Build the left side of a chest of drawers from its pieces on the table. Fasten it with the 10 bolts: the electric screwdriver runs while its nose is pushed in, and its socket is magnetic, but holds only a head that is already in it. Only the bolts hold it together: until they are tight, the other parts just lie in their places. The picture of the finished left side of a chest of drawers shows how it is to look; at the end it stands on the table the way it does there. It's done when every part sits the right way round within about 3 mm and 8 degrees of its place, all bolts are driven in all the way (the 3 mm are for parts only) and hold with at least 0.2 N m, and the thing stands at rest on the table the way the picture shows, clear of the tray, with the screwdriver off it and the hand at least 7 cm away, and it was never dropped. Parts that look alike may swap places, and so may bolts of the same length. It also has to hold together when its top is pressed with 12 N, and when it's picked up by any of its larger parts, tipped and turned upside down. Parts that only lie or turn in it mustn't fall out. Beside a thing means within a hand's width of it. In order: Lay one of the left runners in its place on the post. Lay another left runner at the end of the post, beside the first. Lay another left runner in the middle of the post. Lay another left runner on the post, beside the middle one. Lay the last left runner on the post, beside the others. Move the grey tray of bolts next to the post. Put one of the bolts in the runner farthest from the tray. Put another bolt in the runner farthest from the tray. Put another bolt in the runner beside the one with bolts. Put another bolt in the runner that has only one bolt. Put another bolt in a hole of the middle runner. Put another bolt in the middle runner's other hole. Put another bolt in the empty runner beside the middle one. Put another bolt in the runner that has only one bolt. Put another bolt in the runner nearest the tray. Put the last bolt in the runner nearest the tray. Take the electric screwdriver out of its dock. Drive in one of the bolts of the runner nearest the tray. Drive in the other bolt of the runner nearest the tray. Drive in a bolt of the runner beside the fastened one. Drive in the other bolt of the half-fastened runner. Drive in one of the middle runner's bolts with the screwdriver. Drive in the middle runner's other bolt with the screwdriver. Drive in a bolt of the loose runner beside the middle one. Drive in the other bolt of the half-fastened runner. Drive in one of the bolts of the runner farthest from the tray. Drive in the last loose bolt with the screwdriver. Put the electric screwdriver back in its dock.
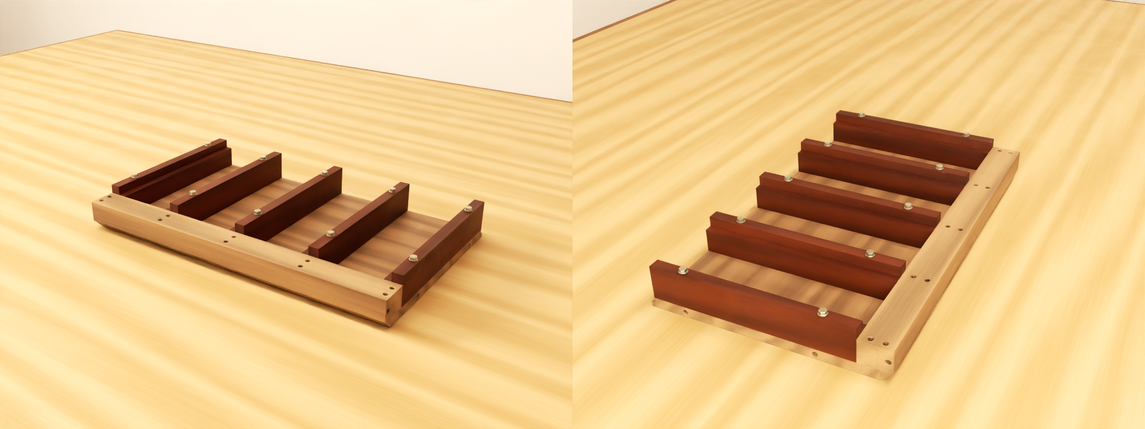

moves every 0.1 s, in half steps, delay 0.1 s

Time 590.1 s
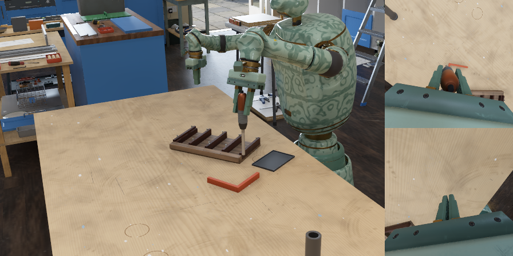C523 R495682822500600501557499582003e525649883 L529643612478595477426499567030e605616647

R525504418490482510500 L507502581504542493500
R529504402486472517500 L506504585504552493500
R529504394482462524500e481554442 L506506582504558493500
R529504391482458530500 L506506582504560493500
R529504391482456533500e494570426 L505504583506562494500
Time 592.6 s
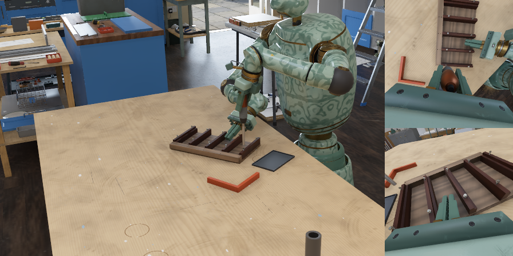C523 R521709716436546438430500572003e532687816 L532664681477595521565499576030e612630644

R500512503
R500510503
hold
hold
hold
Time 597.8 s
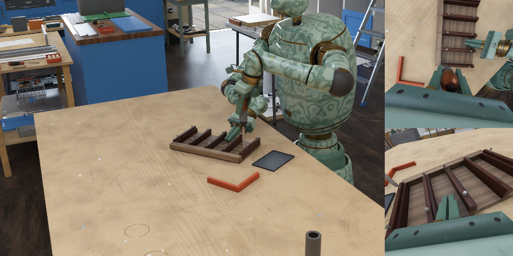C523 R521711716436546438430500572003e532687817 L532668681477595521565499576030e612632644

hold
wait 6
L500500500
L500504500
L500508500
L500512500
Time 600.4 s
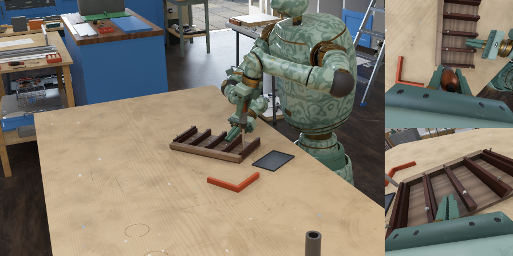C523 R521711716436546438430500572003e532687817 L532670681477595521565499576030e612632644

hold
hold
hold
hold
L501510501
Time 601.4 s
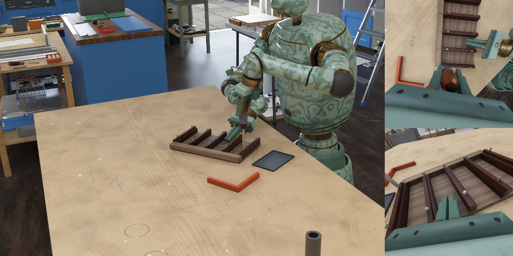C523 R521711716436546438430500572003e532687817 L532670681477595521565499576030e612633644

L500510500
hold
hold
hold
hold
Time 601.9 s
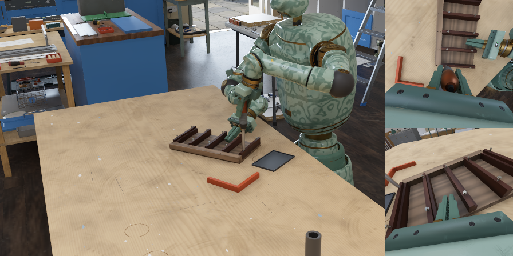C523 R521711716436546438430500572003e532687817 L532670681477595521565499576030e612633644

hold
hold
L500510500
hold
hold
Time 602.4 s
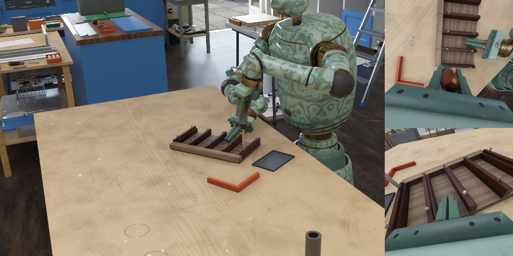C523 R521711716436546438430500572003e532687817 L532670681476595521565499576030e613633644

L499510501
hold
hold
L500510500
hold
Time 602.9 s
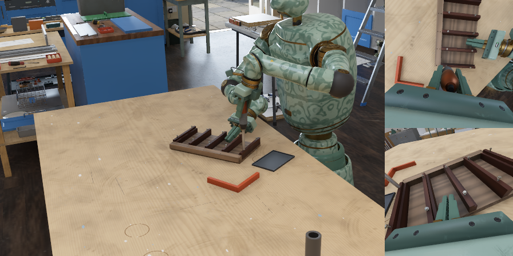C523 R521711716436546438430500572003e532687817 L532670681477595521565499576030e612633644

hold
hold
hold
hold
hold
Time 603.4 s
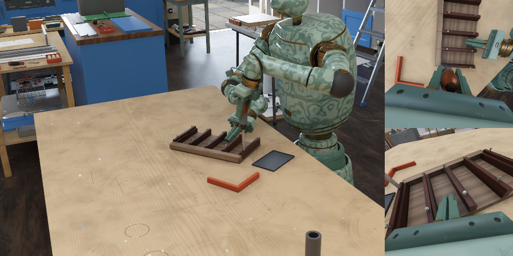C523 R521711716436546438430500572003e532687817 L532671681477595521565499576030e612633644

L500510500
hold
hold
hold
hold
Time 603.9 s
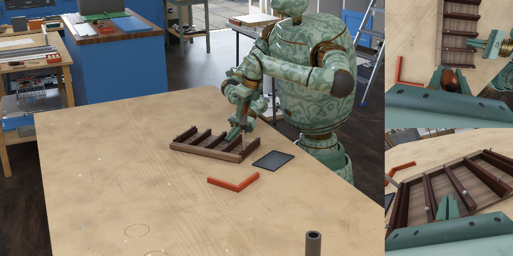C523 R521711716436546438430500572003e532687817 L532671681477595521565499576030e613633644

L499510501
hold
hold
hold
hold
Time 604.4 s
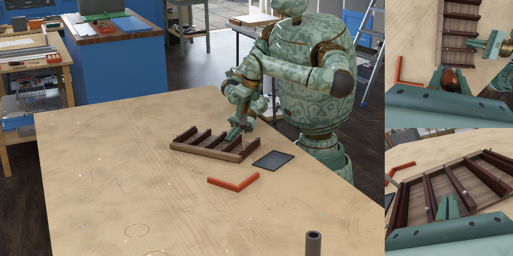C523 R521711716436546438430500572003e532687817 L531671681477595521564499577030e612633644

hold
hold
hold
hold
hold
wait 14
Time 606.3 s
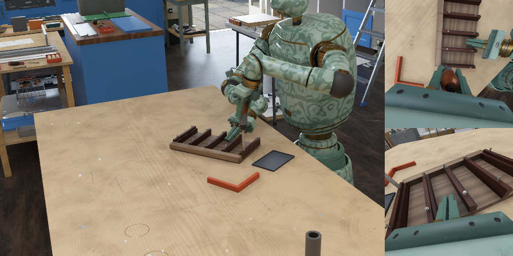C523 R521711716436546438430500572003e532687817 L531671681477595521565499576030e612633644

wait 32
R500506500
R500508500
hold
hold
hold
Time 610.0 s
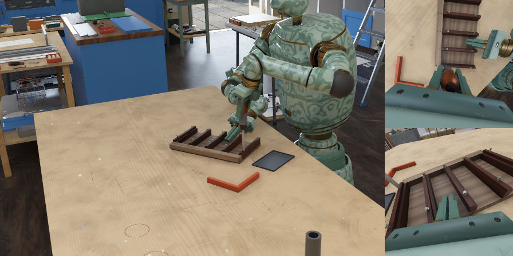C523 R521711716436545438430500572003e532687817 L531671681477595521565499576030e612633644

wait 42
L500504500
L500492500
L501480504
L506470511
L517462528
L530472549
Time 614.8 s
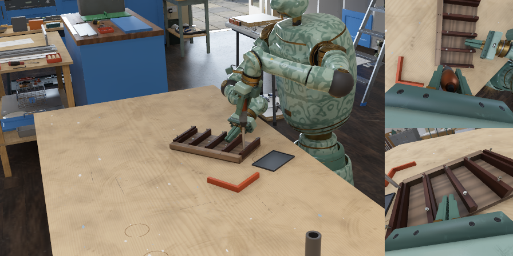C523 R521711716436545438430500572003e532688817 L532666682477595521565499576030e612631644

L538484566
L546492576e503484500
L546496573
L538500561
L526504542
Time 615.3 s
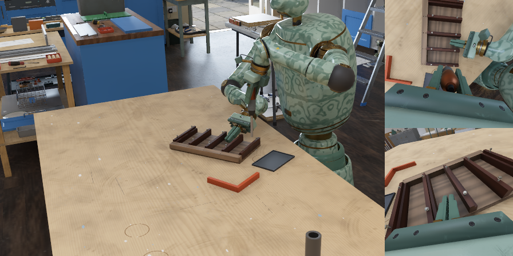C523 R521711716436545438430500572003e532687817 L543663700476595521565499576030e612627644

L514508523
L507508510
hold
hold
hold
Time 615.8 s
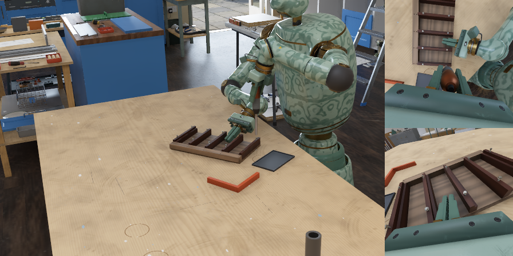C523 R521711716436545438430500572003e532688817 L546665704477595521565499576030e612628644

hold
hold
hold
hold
hold
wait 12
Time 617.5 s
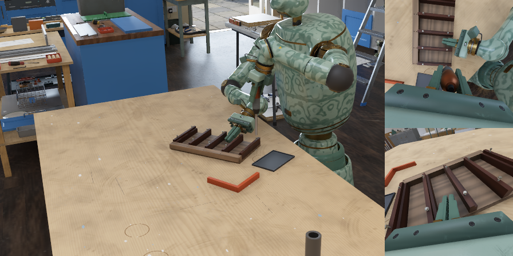C523 R521711716436545438430500572003e532688817 L546665704477595521565499576030e612628644

hold
hold
hold
hold
hold
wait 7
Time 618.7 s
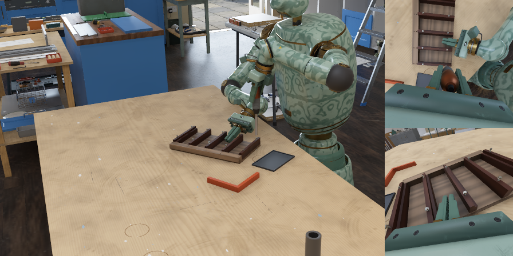C523 R521711716436545438430500572003e532688817 L546665704477595521565499576030e612628644

hold
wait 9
L501502501
L501506501
L500508500
L500506500
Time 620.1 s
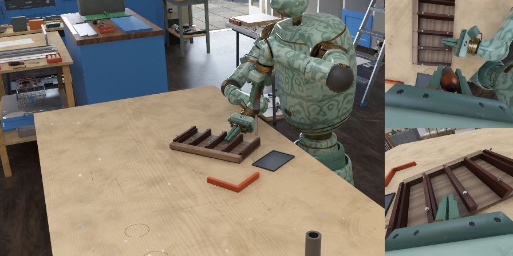C523 R521711716436545438430500572003e532688817 L546666705477595521565499576030e612628644

L500506500
L500506500
L500504500
hold
hold
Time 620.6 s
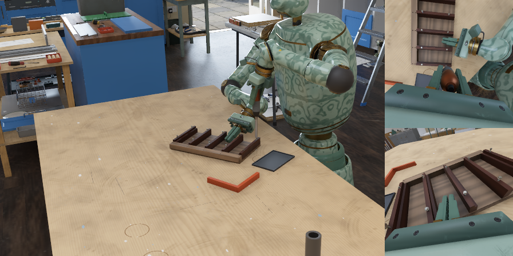C523 R521711716436545438430500572003e532688817 L546668705477595521565499576030e612629644

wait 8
L500502500
L500506500
L500508500
L500508500
L500510500
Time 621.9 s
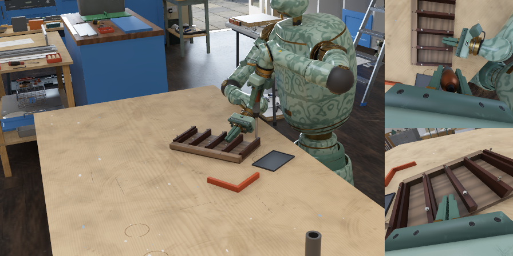C523 R521711716436545438430500572003e532687817 L546669705477595521565499576030e612629644

L500510500
L500510500
L500510500
hold
hold
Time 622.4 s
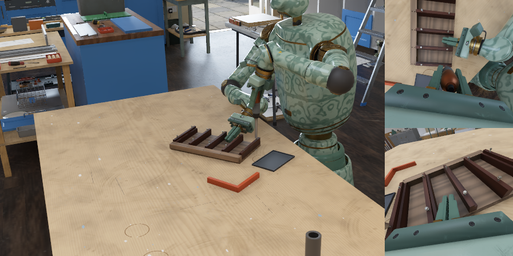C523 R521711716436545438430500572003e532687817 L546670705476595521565499576030e612630644

hold
L500508500
hold
L500508500
hold
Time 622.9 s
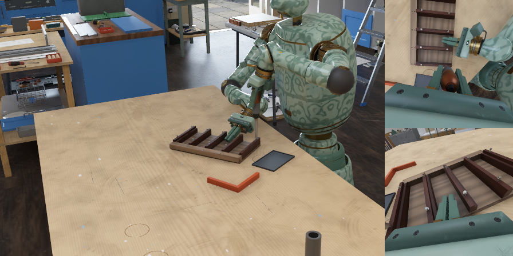C523 R521711716436545438430500572003e532688817 L546670705476595521565499576030e612630644

L500508500
hold
hold
L500508500
hold
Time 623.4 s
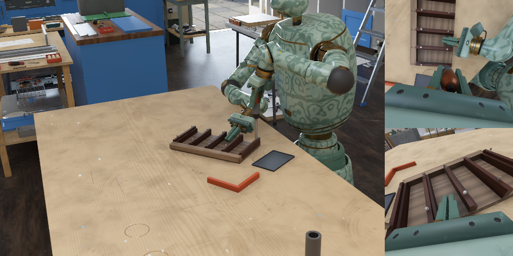C523 R521711716436545438430500572003e532688817 L546670705476595521565499576030e612630644

hold
L500508500
hold
L499508501
hold
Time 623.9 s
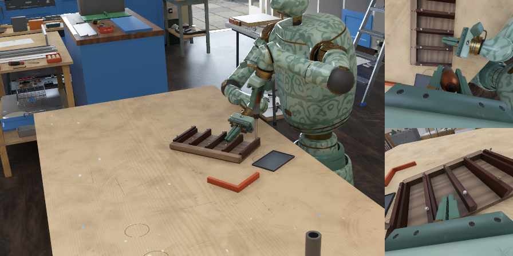C523 R521711716436545438430500572003e532688817 L546670705476595521565499576030e612630644

L500508500
hold
hold
L500508500
hold
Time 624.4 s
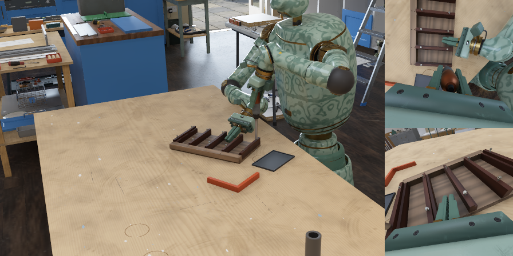C523 R521711716436545438430500572003e532688817 L546670705476595521565499576030e612630644

hold
hold
hold
L500508500
hold
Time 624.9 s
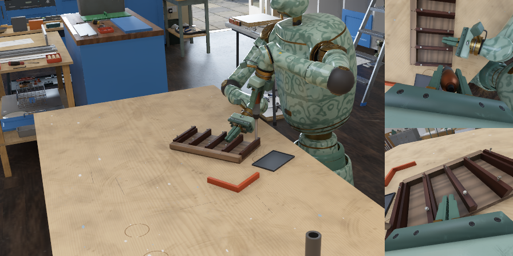C523 R521711716436545438430500572003e532688817 L546670705476595521565499576030e612630644

hold
L500508500
hold
L500510500
hold
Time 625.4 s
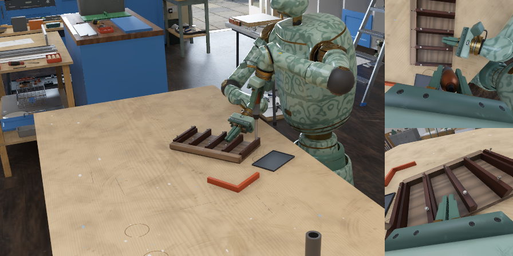C523 R521711716436545438430500572003e532688817 L546671704476595521565499576030e612630644

hold
hold
hold
hold
hold
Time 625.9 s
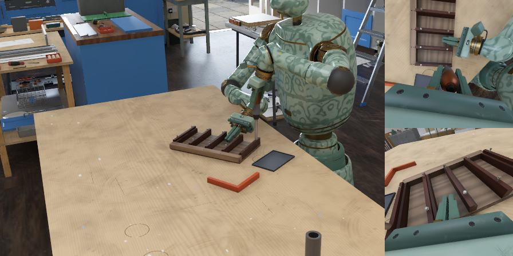C523 R521711716436545438430500572003e532688817 L546671704476595521565499576030e612630644

hold
hold
L500508500
hold
hold
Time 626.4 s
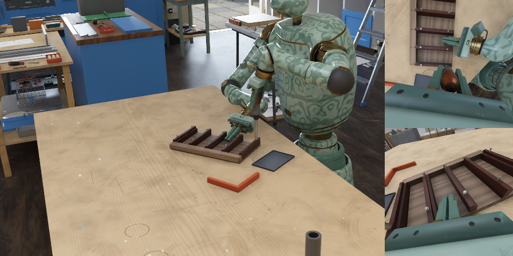C523 R521711716436545438430500572003e532688817 L546671704476595521565499576030e613631644

L500510500
hold
hold
hold
hold
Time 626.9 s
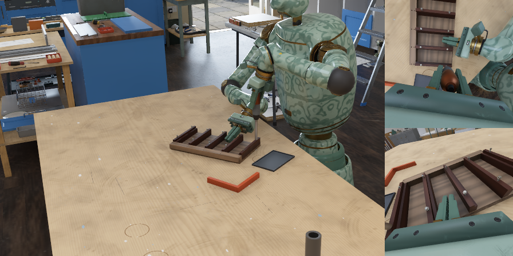C523 R521711716436545438430500572003e532688817 L546671704476595521565499576030e613631644

hold
hold
hold
hold
hold
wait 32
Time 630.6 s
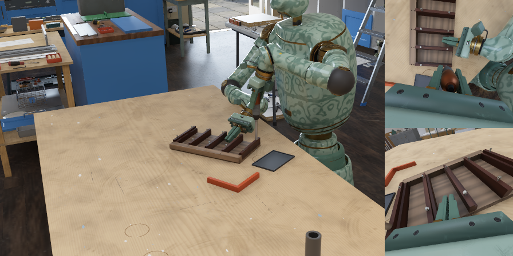C523 R521711716436545438430500572003e532688817 L546671704476595521565499576030e613631644

hold
hold
hold
hold
hold
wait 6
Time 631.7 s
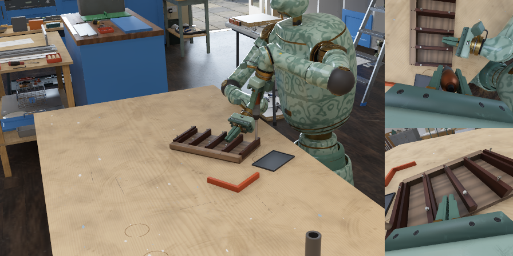C523 R521711716436545438430500572003e532688817 L546671704476595521565499576030e613631644

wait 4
L500500500
L499488501
L493474504
L486460509
L468462521
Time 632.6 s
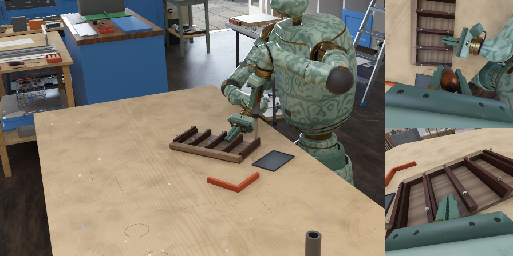C523 R521711716436545438430500572003e532688817 L545667705477595521565499576030e610628644

L444478534
L436490538
L444498534
L462502524501500501500
L479508513
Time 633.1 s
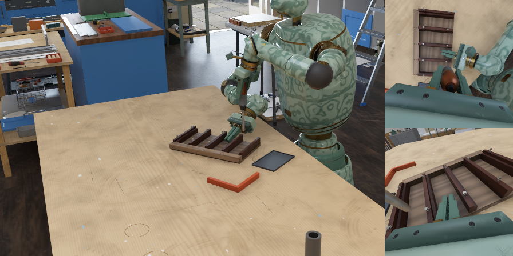C523 R521711716436545438430500572003e532688817 L532663713477595521565499576030e593626650

L492508503
hold
hold
hold
hold
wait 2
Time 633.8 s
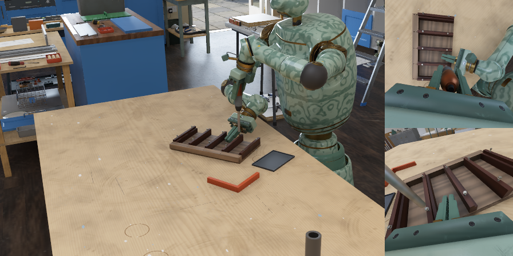C523 R521711716436545438430500572003e532688817 L530665714477595522565498576030e592627650

hold
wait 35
L500500500
L500504500
L501506501
L501508501
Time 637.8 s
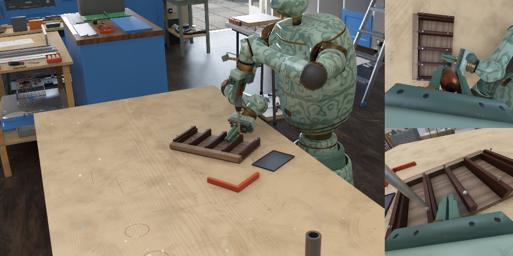C523 R521711716436545438430500572003e532688817 L530665714477595522565498576030e592627650

L500508500
L501506499
L501504499
hold
hold
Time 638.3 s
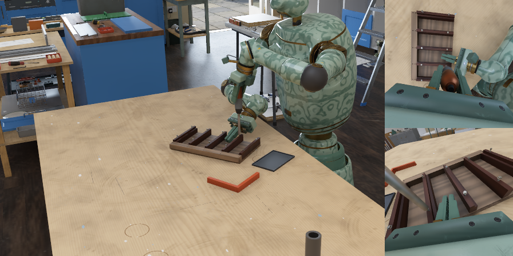C523 R521711716436545438430500572003e532688817 L530668714477595522565498576030e592628650

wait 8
L500500500
L501504501
L501508501
L500508500
L499510499
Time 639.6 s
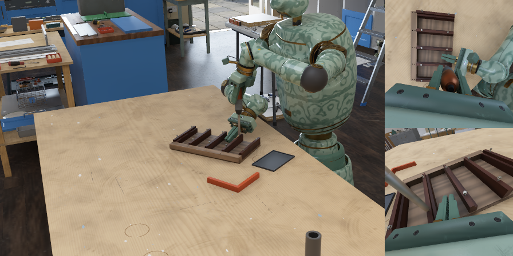C523 R521711716436545438430500572003e532687817 L530668714476595522565499576030e592629650

L499512499
hold
L499510499
hold
hold
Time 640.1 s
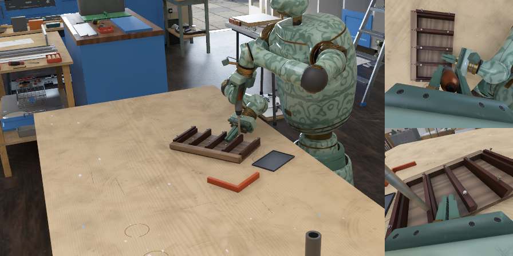C523 R521711716436545438430500572003e532687817 L530669714477595522565498576030e592630650

hold
hold
hold
hold
L499508499
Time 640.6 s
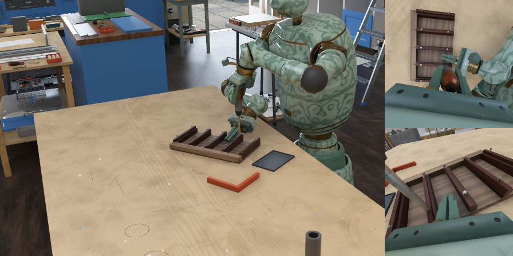C523 R521711716436545438430500572003e532688817 L530669714477595522565498576030e592630650

hold
L500508500
hold
L499508499
hold
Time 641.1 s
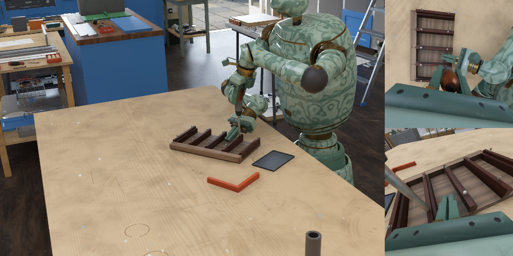C523 R521711716436545438430500572003e532688817 L530670714477595522565498576030e593630650

L499508499
hold
hold
L499510499
hold
